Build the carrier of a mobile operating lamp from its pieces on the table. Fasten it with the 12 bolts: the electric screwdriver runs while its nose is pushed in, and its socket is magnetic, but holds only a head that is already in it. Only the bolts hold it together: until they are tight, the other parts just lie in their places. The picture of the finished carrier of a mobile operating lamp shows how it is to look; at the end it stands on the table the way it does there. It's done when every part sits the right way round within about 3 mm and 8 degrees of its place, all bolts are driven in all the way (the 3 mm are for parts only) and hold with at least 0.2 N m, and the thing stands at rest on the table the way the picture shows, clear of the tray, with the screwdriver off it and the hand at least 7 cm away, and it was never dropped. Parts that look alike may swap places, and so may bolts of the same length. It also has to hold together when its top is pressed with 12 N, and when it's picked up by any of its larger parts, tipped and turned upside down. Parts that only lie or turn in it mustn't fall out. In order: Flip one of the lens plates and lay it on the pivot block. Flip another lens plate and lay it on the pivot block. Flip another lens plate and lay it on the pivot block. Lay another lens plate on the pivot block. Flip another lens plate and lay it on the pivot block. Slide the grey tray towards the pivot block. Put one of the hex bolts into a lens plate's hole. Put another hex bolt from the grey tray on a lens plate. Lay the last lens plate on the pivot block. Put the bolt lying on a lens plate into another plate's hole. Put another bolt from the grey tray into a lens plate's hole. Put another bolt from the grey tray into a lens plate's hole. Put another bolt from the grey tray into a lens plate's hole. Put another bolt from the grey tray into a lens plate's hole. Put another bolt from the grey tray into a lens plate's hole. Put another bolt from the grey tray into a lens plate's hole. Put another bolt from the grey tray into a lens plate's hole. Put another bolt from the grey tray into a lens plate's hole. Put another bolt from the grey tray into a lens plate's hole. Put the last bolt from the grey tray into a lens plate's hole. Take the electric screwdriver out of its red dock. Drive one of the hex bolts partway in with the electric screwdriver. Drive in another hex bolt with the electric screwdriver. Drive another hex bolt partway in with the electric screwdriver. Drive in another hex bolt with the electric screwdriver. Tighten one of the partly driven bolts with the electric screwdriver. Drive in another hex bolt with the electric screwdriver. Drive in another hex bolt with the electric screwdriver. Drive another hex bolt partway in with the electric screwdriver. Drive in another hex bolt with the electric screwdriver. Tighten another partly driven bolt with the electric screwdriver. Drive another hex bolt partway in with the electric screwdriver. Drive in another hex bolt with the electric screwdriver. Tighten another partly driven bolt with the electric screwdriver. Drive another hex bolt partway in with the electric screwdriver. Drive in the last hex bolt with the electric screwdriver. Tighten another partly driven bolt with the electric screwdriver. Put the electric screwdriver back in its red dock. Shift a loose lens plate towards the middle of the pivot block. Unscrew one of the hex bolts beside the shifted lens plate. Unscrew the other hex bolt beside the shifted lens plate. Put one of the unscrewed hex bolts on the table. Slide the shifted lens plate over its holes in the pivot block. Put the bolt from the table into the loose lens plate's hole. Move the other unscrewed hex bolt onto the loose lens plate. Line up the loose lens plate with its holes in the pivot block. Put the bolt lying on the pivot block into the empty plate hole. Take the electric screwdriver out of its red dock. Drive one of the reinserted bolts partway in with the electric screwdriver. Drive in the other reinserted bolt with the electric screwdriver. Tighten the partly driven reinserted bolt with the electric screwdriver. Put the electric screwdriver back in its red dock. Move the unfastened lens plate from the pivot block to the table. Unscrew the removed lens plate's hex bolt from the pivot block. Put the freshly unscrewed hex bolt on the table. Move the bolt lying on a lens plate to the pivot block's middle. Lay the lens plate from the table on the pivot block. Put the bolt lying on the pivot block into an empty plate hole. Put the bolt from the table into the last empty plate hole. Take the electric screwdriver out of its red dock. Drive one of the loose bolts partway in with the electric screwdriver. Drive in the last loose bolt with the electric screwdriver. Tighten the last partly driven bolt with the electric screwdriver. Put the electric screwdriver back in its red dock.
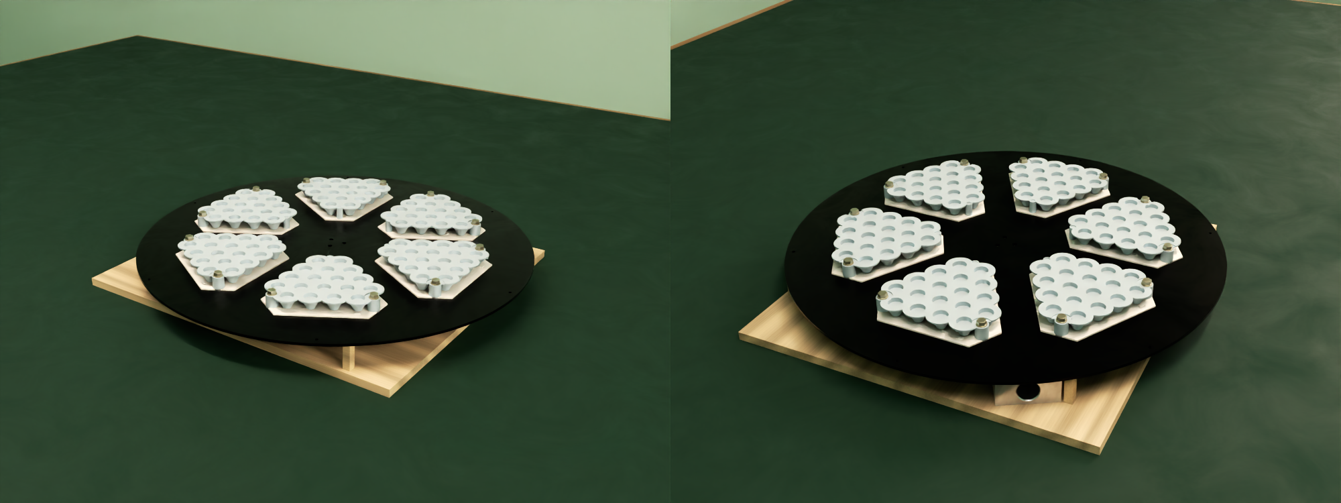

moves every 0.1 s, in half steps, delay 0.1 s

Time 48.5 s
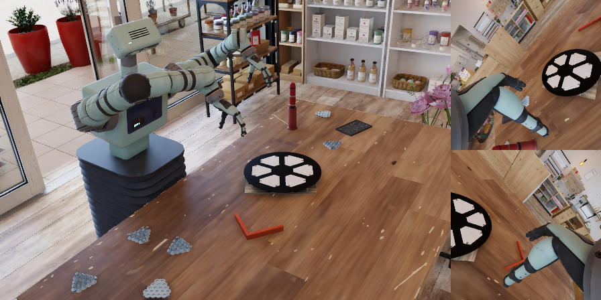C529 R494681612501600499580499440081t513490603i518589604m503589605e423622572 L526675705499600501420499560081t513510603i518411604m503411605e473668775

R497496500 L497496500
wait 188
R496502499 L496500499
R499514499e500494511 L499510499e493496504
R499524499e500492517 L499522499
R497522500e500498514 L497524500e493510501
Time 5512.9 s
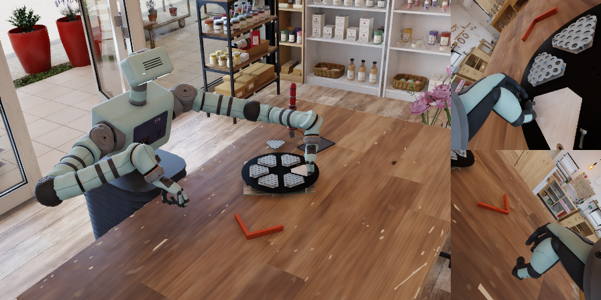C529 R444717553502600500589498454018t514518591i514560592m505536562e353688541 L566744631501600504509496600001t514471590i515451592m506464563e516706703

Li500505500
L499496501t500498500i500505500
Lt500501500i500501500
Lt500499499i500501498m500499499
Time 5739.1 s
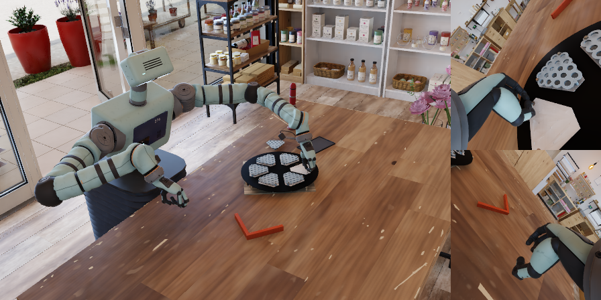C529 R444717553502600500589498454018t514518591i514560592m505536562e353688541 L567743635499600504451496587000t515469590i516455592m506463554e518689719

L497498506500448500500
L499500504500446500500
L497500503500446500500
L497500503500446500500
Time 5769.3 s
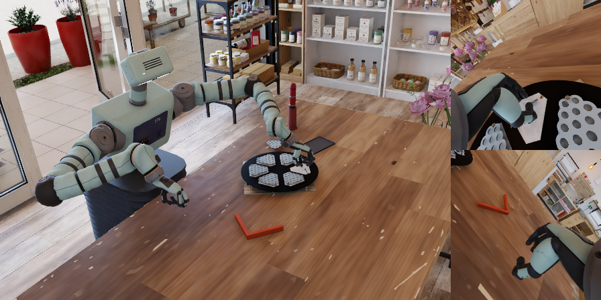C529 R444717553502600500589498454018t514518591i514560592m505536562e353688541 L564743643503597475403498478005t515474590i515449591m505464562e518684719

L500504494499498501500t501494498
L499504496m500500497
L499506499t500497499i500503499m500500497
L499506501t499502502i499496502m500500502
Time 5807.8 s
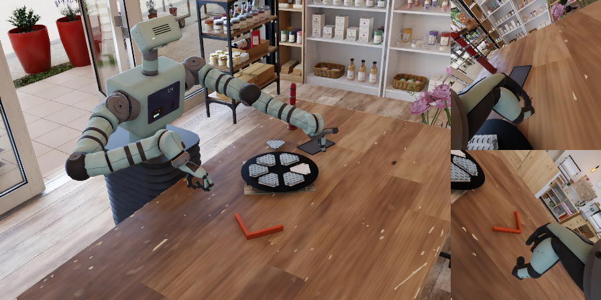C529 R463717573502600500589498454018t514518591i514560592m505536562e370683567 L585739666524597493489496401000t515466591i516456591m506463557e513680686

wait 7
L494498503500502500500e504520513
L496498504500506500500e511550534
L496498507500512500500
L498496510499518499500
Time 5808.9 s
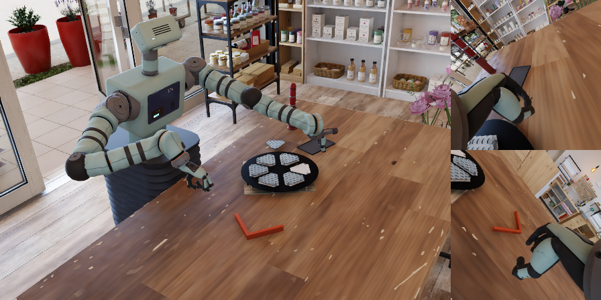C529 R463717573502600500589498454018t514518591i514560592m505536562e370683567 L586739665524597492484496401000t515466591i516456591m506463557e515689692

L498496510499522499500
L496496507500526500500
L496496504500526500500
L497498503500526500500
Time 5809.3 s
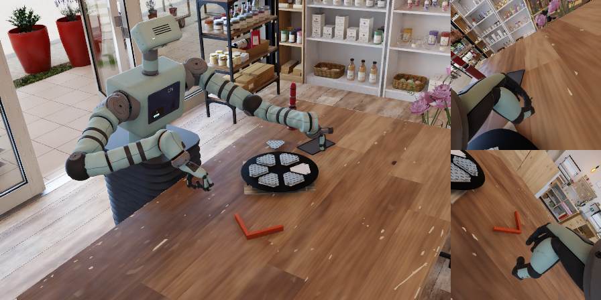C529 R463717574502600500589498454018t514518591i514560592m505536562e370683567 L586738666523597488466496406000t515466591i516456591m506463557e516700702

L500500503500526500500
L500498503500526500500
L499498504499526501500
L499498504499526501500
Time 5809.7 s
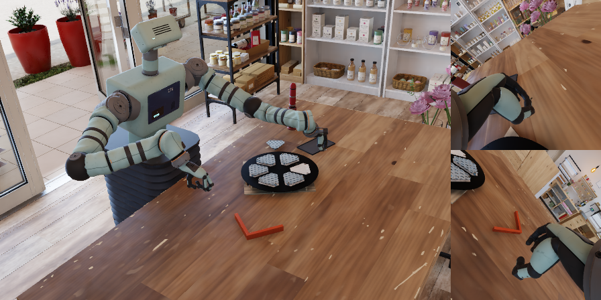C529 R463717574502600500589498454018t514518591i514560592m505536562e370683567 L586739666520597483448496415000t515466591i516456591m506463557e517705709

L499498504500526500500
L499498504499526499500
L499498504499526499500
L500496503500526500500
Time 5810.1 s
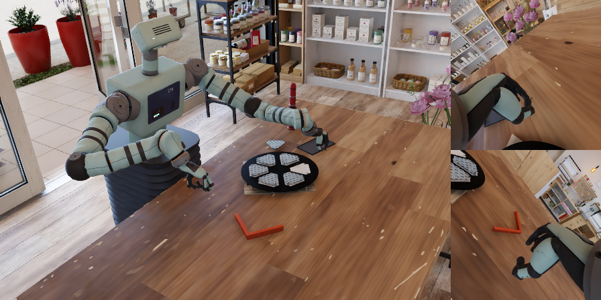C529 R463717574502600500589498454018t514518591i514560592m505536562e370683567 L587739667516597480432496427000t515466591i516456591m506463557e518707716

L500496503499524501500
L500496503499524501500
L501498504500526500500
L500498503500526500500
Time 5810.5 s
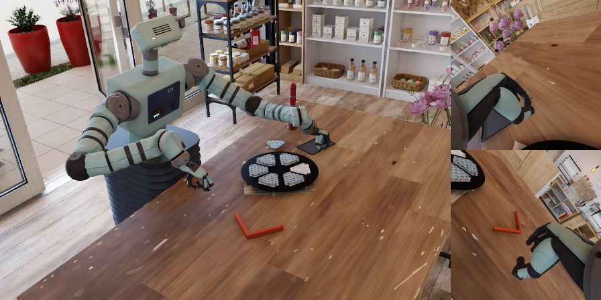C529 R463717574502600500589498454018t514518591i514560592m505536562e370683567 L587739667512597477419496442000t515466591i516456591m506463557e519708722

L500496503500526500500
L501496501499526501500
L501496501499526501500t499497498
L500496503499526499500
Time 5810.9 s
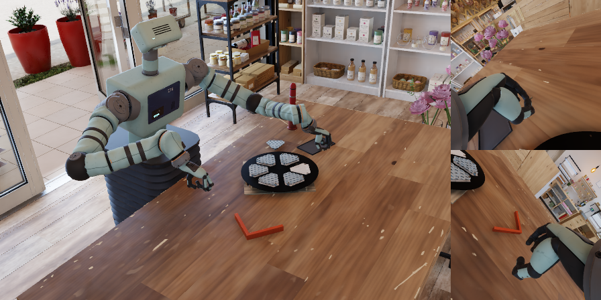C529 R463717574502600500589498454018t514518591i514560592m505536562e370683567 L588739666506597475409496459000t515466591i516456591m506463557e520707728

L500498503499526499500
L501498504500526500500
L500496503499526501500
L500496503499526501500
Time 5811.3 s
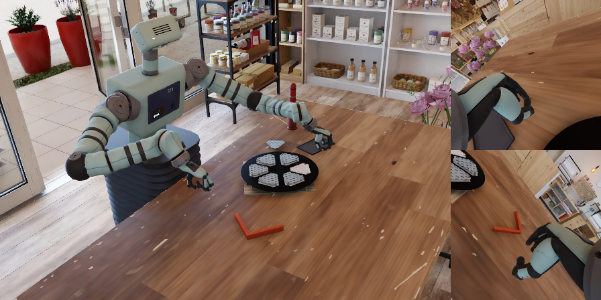C529 R463717574502600500589498454018t514518591i514560592m505536562e370683567 L589739666501597474402496479000t514465590i516456591m506463557e521707733

L500496503500526500500
L501498501500524500500
L500498500499524499500
L501496501499526499500
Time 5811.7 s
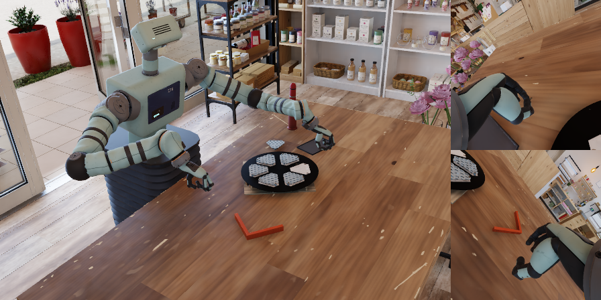C529 R463717574502600500589498454018t514518591i514560592m505536562e370683567 L589739666497597475400496498000t514465590i516456591m506463557e521706737

L501496501499526501500
L501498501499526501500
L501496501500526500500
L500496503500526500500
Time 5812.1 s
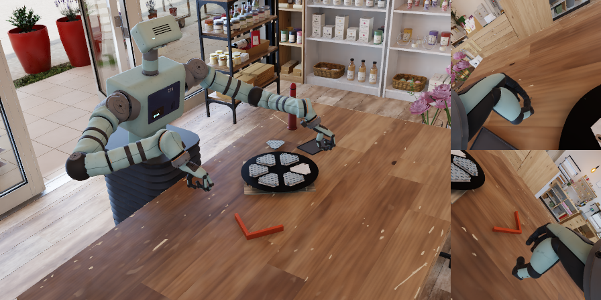C529 R463717574502600500589498454018t514518591i514560592m505536562e370683567 L590739666491597476402496518000t514465590i516456591m506463557e522704739

L499496501500526500500
L499498501500526500500t501498499
L499498501500526500500
L499498501497524500500
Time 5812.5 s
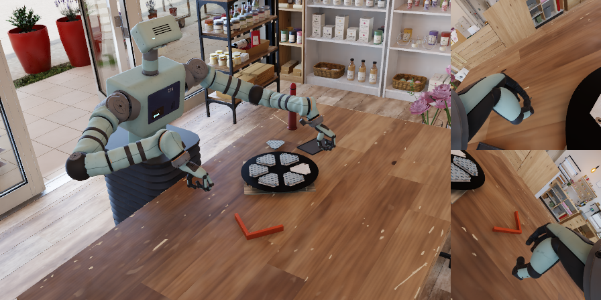C529 R463717574502600500589498454018t514518591i514560592m505536562e370683567 L590740666486597479408495538000t514465590i516456591m506463557e523703739

L501498501497524500500
L501498501500524500500
L499502501500522500500
L497508500500516500500
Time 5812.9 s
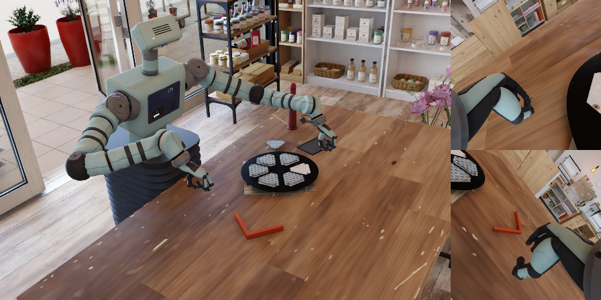C529 R463717574502600500589498454018t514518591i514560592m505536562e370683567 L590740665483597481416496554000t515465590i516456591m506463557e523702738

L497516500500508500500
L497522500
L497526500
L499526501
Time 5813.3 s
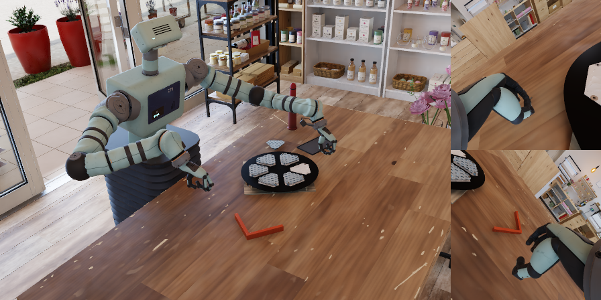C529 R463717574502600500589498454018t514518591i514560592m505536562e370683567 L590746665482597481418495557000t515465590i516456591m506463557e522704736

L499526501
L499524501
L499518501
L497512503
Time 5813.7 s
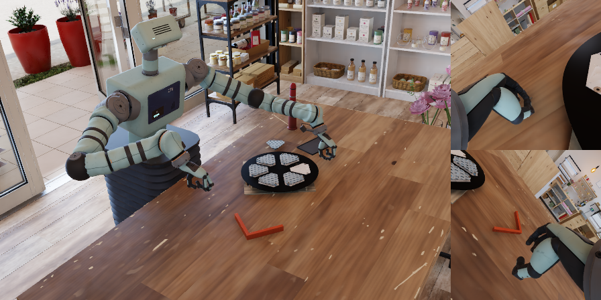C529 R463717574502600500589498454018t514518591i514560592m505536562e370683567 L590752665482597481418495557000t515465590i516456591m506463557e521706735

L497504503
hold
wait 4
L499498501
L499500501
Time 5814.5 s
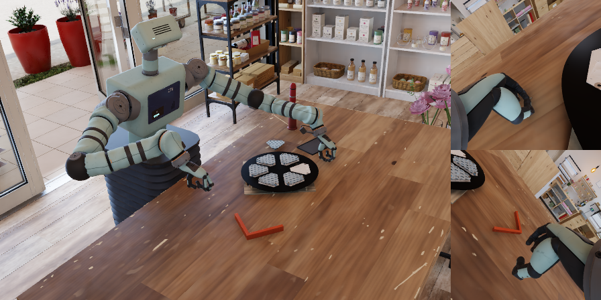C529 R463717574502600500589498454018t514518591i514560592m505536562e370683567 L590753665482597481418495557000t515465590i516456591m506463557e521706735

L497502503
L497504503
L497504500
L500504500
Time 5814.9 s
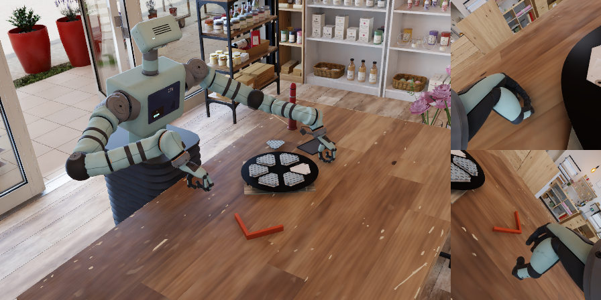C529 R463717574502600500589498454018t514518591i514560592m505536562e370683567 L590754665482597481418495557000t515465590i516456591m506463557e521706734

L499506501
L499496501
hold
hold
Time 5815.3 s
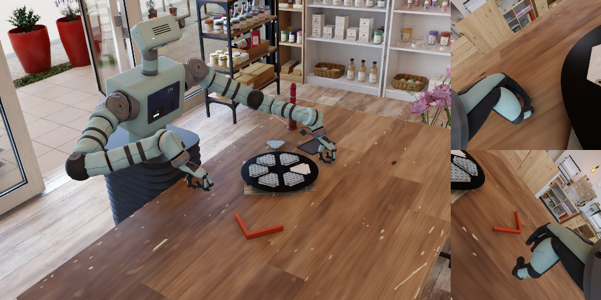C529 R463717574502600500589498454018t514518591i514560592m505536562e370683567 L591754665482597482418495557000t515465590i516456591m506463557e521706734

hold
hold
hold
hold
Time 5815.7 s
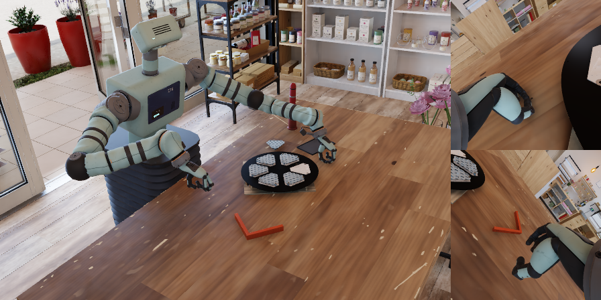C529 R463717574502600500589498454018t514518591i514560592m505536562e370683567 L591754665482597482418495557000t515465590i516456591m506463557e521706734

hold
Lt500499500i500501500
L499496501500502500500t500501500i500499500
hold
Lt500502500i500498500
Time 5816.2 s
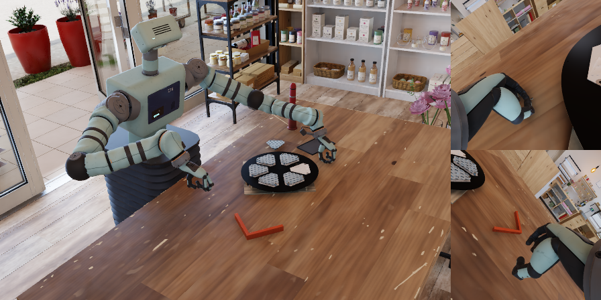C529 R463717574502600500589498454018t514518591i514560592m505536562e370683567 L591754665482597482419495558000t515466590i516456591m506463557e521706734

Lt500505500i499495500m500500501
Lm500501503
hold
Lm500501503
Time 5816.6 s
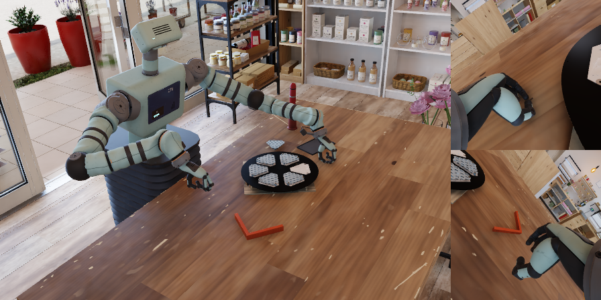C529 R463717574502600500589498454018t514518591i514560592m505536562e370683567 L591754665481597482419495558000t515470590i515451591m506463559e521706734

Lm500500502
hold
Lm500499501
Lt500501500i500499500
L497496503t500503500i500497500
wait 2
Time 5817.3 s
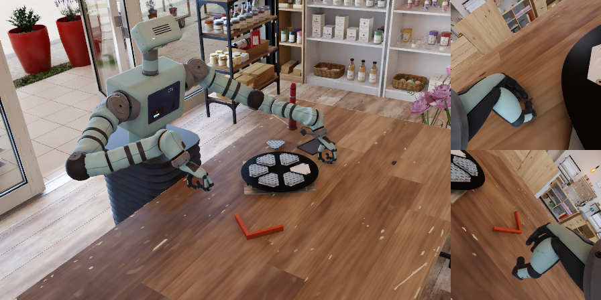C529 R463717574502600500589498454018t514518591i514560592m505536562e370683567 L591754665481597482419495558004t515472590i515449591m506463562e521706734

L497494500
L497492503
L500488506
L503482509
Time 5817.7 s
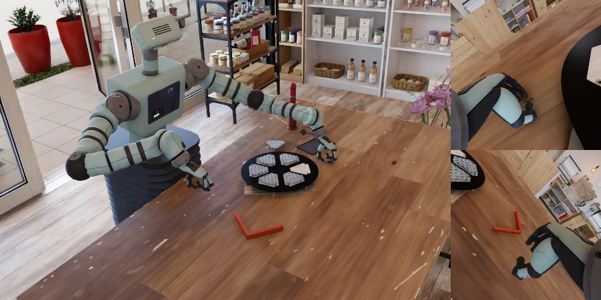C529 R463717574502600500589498454018t514518591i514560592m505536562e370683567 L591754665482597482419495558006t515474590i515447591m506463562e521706734

L504476510
L503476509
L503480506
L501488504
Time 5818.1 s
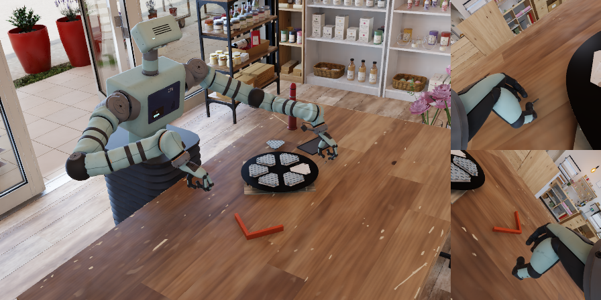C529 R463717574502600500589498454018t514518591i514560592m505536562e370683567 L592750667482597482419495558006t515474590i515447591m506463562e522704736

hold
hold
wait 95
L497492503
L497484503
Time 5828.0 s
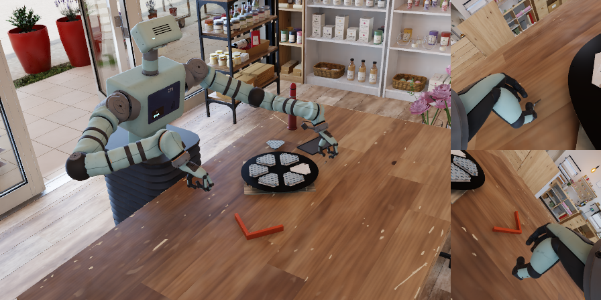C529 R463717574502600500589498454018t514518591i514560592m505536562e370683567 L592749667482597482419495558006t515474590i515447591m506463562e522704736

L499470501
L497452500
L487444498
L473446495
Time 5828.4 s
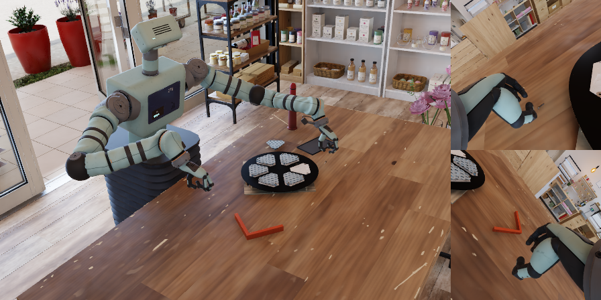C529 R464717574502600500589498454018t514518591i514560592m505536562e370683567 L591740667482597482419496558006t515474590i515447591m506463562e523702739

L455458488
L438474480501504499500
L431486475503510497500
L437496478504518493500
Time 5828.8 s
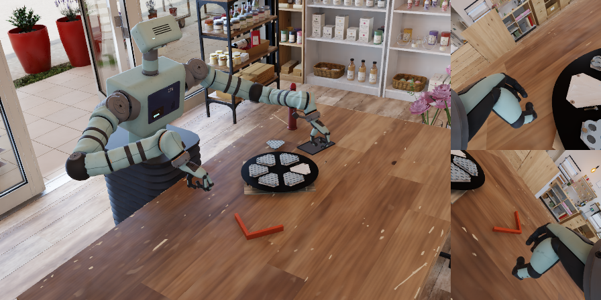C529 R463717574502600500589498454018t514518591i514560592m505536562e370683567 L579734663483597484420496560006t515474590i515447591m506463562e522702744

L448500481507524490500
L458504483509530489500
L463506483507532487500
L465508487507532487500
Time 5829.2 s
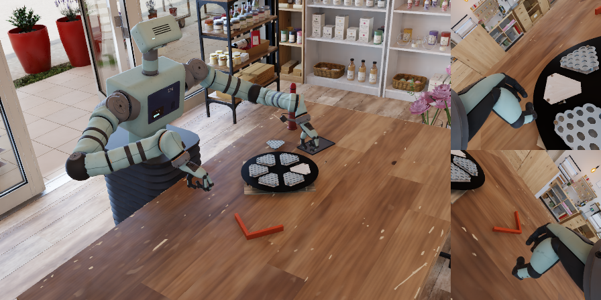C529 R463717574502600500589498454018t514518591i514560592m505536562e370683567 L570735658490599492435499576006t515474590i515447591m506463562e522704744

L465506490510532487500
L465504490509530489500
L470504493506524492500
L480504497504516493500
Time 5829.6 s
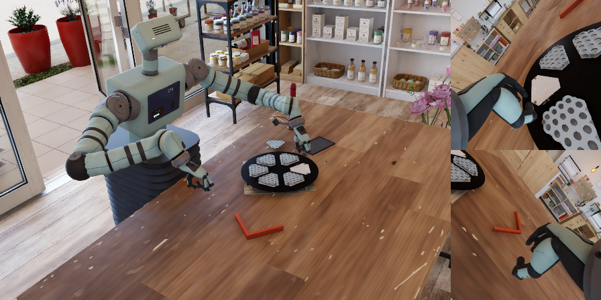C529 R463717574502600500589498454018t514518591i514560592m505536562e370683567 L562737656498600500453499588006t515474590i515447591m506463562e521705744

L490500498501508496500
hold
L499496501500502500500
hold
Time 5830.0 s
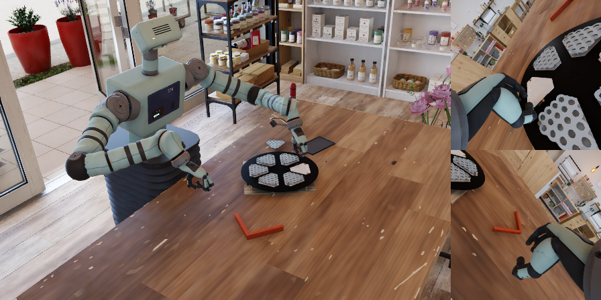C529 R463717574502600500589498454018t514518591i514560592m505536562e370683567 L561737655500600501456499590006t515474590i515447591m506463562e521705744

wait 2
Li500499501
Lt500505506i498493508
Lt500516513i497481514
Lt500526514i498473512
Lt499529508i500472504
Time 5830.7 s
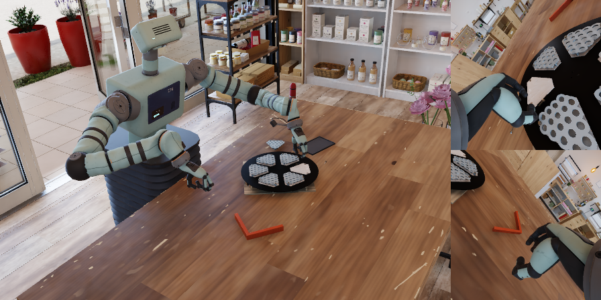C529 R463717574502600500589498454018t514518591i514560592m505536562e370683567 L561737655500600501457499590022t515483600i513434603m506463562e521705744

Lt498523501i501484500
Li500491498
Li500497499
hold
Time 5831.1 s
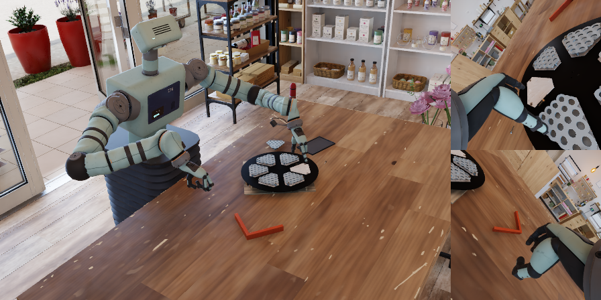C529 R463717574502600500589498454018t514518591i514560592m505536562e370683567 L561737655500600501457499590060t513510603i513412604m506463562e521705744

hold
Lt500496501i500504501
Lt500490501i500510501
Lt500488501i500511501
Lt500487500i500513500
Lt500488500i500513500
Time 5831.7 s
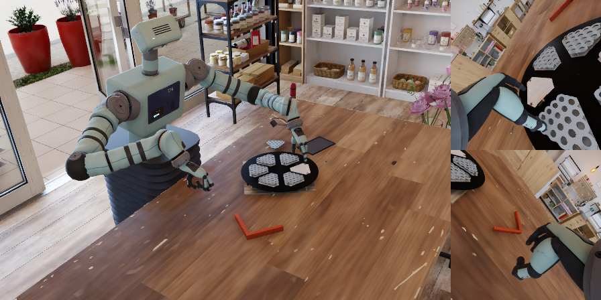C529 R463717574502600500589498454018t514518591i514560592m505536562e370683567 L561737655500600501457499590045t513500605i513422605m506463562e521705744

Lt500488500i500513500
Lt500487500i500513500
Lt500492500i500504500
Lt500493499i501507499
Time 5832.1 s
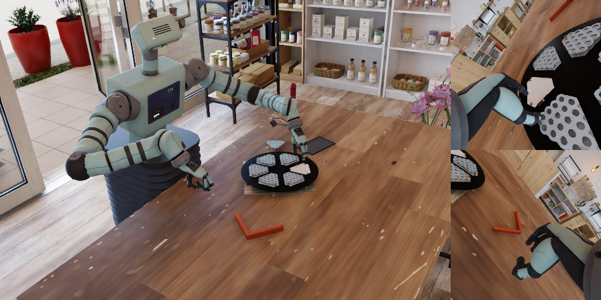C529 R463717574502600500589498454018t514518591i514560592m505536562e370683567 L561737655500600501457499590023t513486605i513437605m506463562e521705744

Lt501480495i502520495m500500498
Lt503468488i505533487m500500497
Lt503466485i505533484
Lt499512504i498486505m500500502
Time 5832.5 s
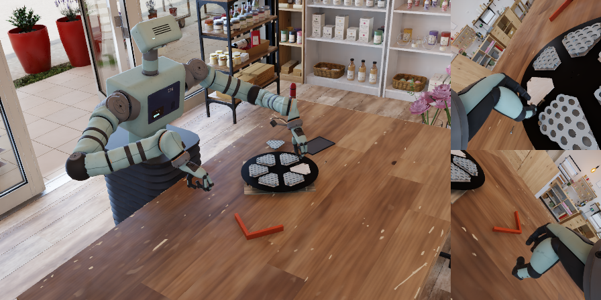C529 R463717574502600500589498454018t514518591i514560592m505536562e370683567 L561737655500600501457499590000t514466600i515458600m506463560e521705744

hold
hold
hold
hold
